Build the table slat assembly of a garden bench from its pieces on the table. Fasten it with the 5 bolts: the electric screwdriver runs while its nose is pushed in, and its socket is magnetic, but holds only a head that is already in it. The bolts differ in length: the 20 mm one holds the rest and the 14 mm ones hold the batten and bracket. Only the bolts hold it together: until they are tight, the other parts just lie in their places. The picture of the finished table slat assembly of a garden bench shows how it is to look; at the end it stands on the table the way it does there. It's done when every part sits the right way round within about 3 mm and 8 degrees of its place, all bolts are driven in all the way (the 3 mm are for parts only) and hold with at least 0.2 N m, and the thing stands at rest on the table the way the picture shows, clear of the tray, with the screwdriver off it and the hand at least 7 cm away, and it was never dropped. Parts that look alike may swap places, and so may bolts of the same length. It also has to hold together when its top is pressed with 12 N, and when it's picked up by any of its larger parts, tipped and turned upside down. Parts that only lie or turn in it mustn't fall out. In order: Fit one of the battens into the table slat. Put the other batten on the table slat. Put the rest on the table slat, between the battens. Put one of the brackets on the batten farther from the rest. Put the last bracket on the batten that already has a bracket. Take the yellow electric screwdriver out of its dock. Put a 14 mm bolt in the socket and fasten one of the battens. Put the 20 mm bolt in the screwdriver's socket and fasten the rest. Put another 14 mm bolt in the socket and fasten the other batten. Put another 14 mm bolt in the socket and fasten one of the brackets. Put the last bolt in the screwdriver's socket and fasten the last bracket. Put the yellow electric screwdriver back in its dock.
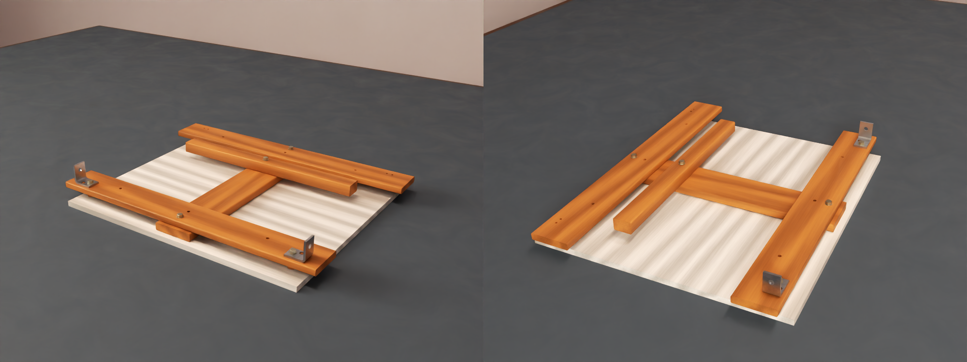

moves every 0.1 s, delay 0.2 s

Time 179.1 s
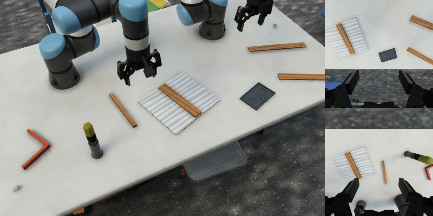C551 R478691430501600500409501458085 L580683490500600500591500542085

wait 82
L500501501
L501502502500499500500
L504504505500497500500
L508507509500495500500
L513513515500493500500
L519520522499489500466
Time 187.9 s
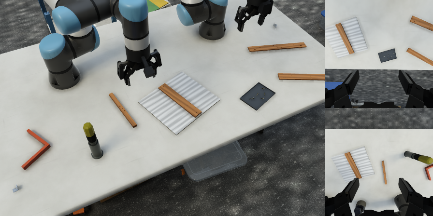C551 R478691430501600500409501458085 L581684492500600500589500545085

L522525528499487500500
L523526530500486500500
L525527531500485500500
L525526531500485500500
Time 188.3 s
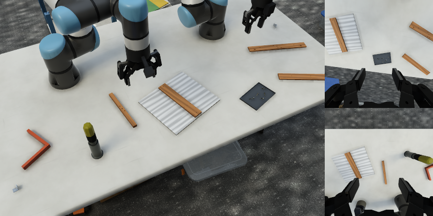C551 R478691430501600500409501458085 L589693502499600499581501559051

L524527530500486500500
L524527529500486499500
L524527530500485499500
L524527530500485499500
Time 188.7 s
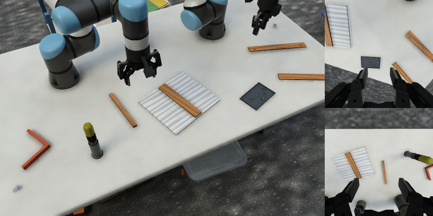C551 R478691430501600500409501458085 L600705515498600498566502575051

L524528530500486499500
L524529531500486500500
L524529531499486500500
L525530531500486499500
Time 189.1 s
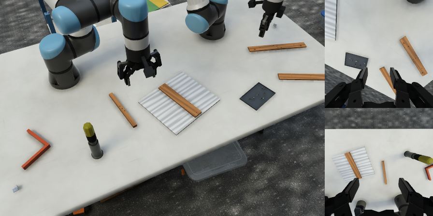C551 R478691430501600500409501458085 L611718528499600498548503588051

L524529529500486499500
L523529529500486499500
L523530529500486499500
L523531529501486500500
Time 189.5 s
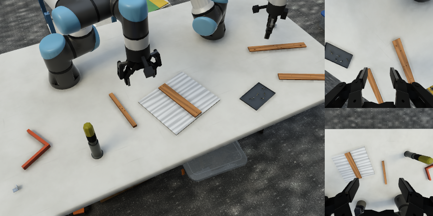C551 R478691430501600500409501458085 L622731541499600496528504596051

L523533529501486500500
L522535528500486499500
L520536526500487499500
L518535523500488499500
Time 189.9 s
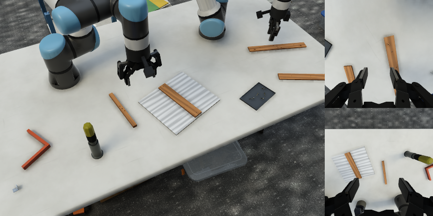C551 R478691430501600500409501458085 L631744554499600496507504600051

L514530517500491499500
L509526511501494499500
L505519506
L502513502
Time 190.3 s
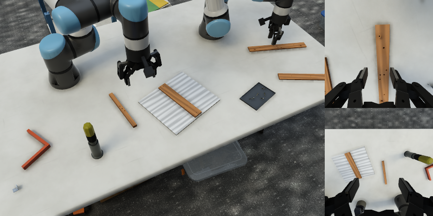C551 R478691430501600500409501458085 L638759563499600495491505599051

L501508500500500499500
L501505500
hold
L500501500
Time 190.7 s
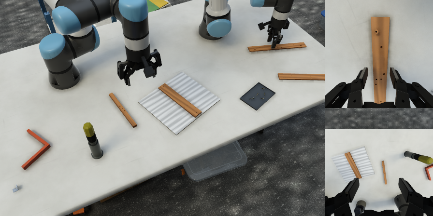C551 R478691430501600500409501458085 L639764564500600496490504599051

hold
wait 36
L500501500
L500503501
L500505501
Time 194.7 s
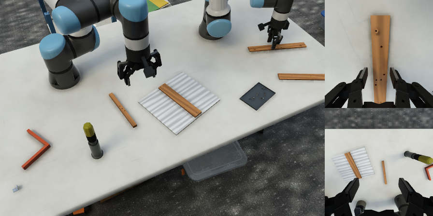C551 R478691430501600500409501458085 L639764564501600496490504599051

L500507501
L500509501
L500508501
L500505500
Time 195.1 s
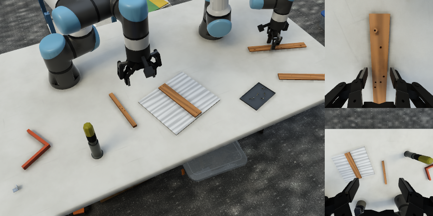C551 R478691430501600500409501458085 L639767564500600496490504599051

L500502500
L500501500500500500460
L500501500500500500460
L500501500500500500460
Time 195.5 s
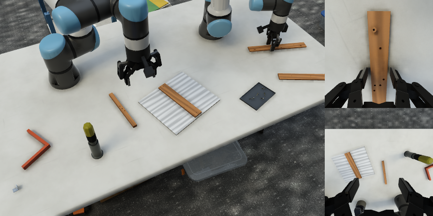C551 R478691430501600500409501458085 L639769564500600496490504599050

L500500500500500500490
L500500500500500500490
L500500500500500500490
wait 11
R501500501 L500499500
R502501503499501499500 L500498500
R505503508497502497500 L500493499
R509505514495503495500 L499487498501499501500
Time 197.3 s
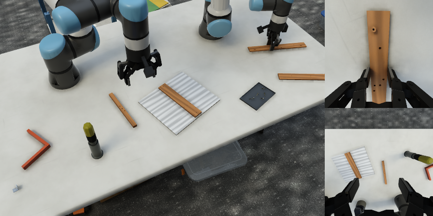C551 R478691430501600500409501458085 L639769564501600496490504599038

R515509523493505492500 L493481494504497504500
R520513533491507488466 L484477488508495508500
R524515540490508485500 L474475480512493511500
R526516542491509482500 L467476474515491515500
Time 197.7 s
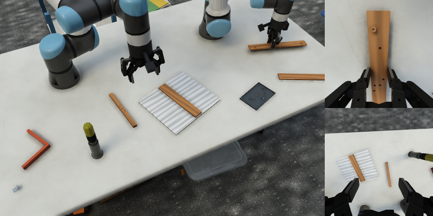C551 R483694438510599491407506464085 L637763562497600499487500599038

R527516543493508480500 L464479471516490517500
R528515543494507479500 L463482470517490518500
R527515542496507479500 L463484470517489519500
R527516542498506478500 L462484469517489519500
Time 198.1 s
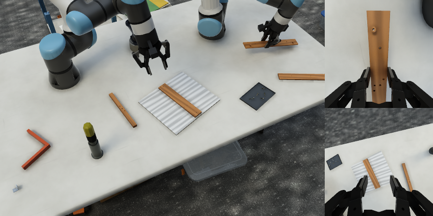C551 R494701456532592477407526473051 L623753551476595519476475594038

R527516541499505478500 L463485470517489519500
R528518542501504477500 L463486470517488519500
R529518541504503477500 L464487471518488519500
R529517540505502477500 L464488471518488519500
